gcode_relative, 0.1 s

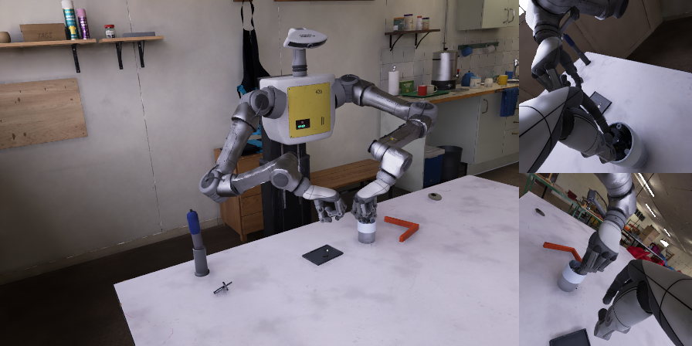R 579 -231 874, 15 21 -97, 56 79 26, 1, tips 18 38 122, 19 64 123, 7 47 80, -11 43 72. L 583 -101 843, 0 0 -100, 23 97 0, 0, tips 18 -41 123, 20 -60 123, 7 -49 68, -11 -46 60. Base. Camera 1555 -982 1427, -85 43 -29, 47 88 -7

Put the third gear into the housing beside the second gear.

T1 G91 G1 X0.0 Y0.0 Z0.0 A0.0 B0.0 C0.0 S1.4
T2 G91 G1 X0.5 Y0.0 Z-0.5
